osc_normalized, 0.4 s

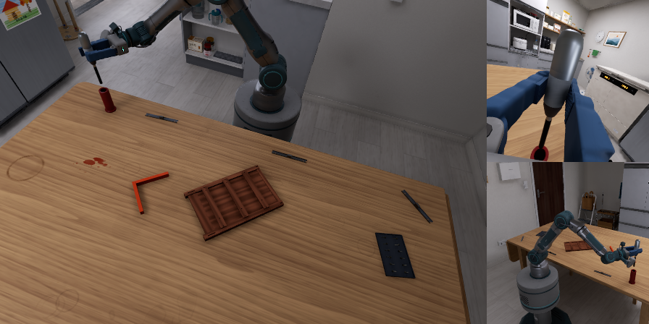R 379 -668 278, 87 -49 0, -49 -87 0, 29. Base. Camera 1112 147 887, -60 -13 -79, -31 95 9

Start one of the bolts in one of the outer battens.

[-0.006, 0.002, 0.128, 0.000, 0.000, 0.000, 1.00, 0.000, 0.000, 0.000]
